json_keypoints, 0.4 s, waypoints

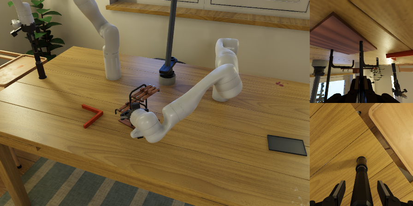R 223 -740 200, 0 0 -100, -63 -78 0, 61. L 472 -6 97, -69 -59 -42, 64 -76 1, 6. Camera 1344 449 814, -77 -30 -57, -36 93 -1
{"right": {"points": [222.8, -740.2, 320.1, 247.9, -708.4, 200.2, 197.4, -771.4, 200.1]}, "left": {"points": [555.3, 64.1, 146.5, 480.5, -16.5, 96.6, 463.6, 3.6, 96.4]}}

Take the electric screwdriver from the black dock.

{"right": {"points": [222.6, -739.5, 306.9, 247.9, -708.6, 186.8, 197.3, -771.5, 187.1]}, "left": {"points": [553.9, 64.9, 139.0, 477.6, -13.0, 87.9, 464.7, 2.3, 87.8]}}
